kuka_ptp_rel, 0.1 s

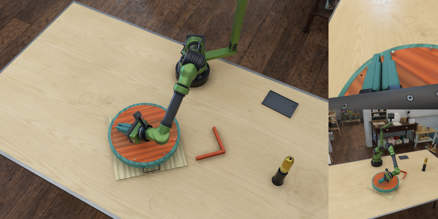R joints 21 51 -20 82 -76 87 -79, 281 -417 120, -64 -64 -42, -71 71 0, 6. Camera 1132 -463 1468, -54 15 -83, 28 96 -1

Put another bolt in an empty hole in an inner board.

PTP_REL {A1 0.13, A2 0.17, A3 -0.03, A4 -0.34, A5 0.03, A6 0.00, A7 -0.19}
GRIP(0.0)
